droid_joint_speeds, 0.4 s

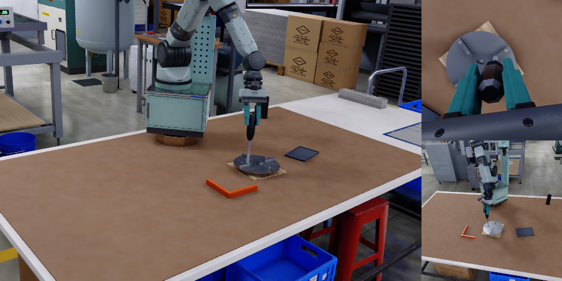R joints -33 32 28 122 -60 30 -84, 284 315 202, 27 6 -96, 23 -97 0, 29. Camera 1976 261 739, -94 -5 -35, -8 99 7

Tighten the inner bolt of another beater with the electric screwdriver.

[-0.01, 0.01, -0.01, 0.00, -0.01, 0.00, 0.01, 1.00]
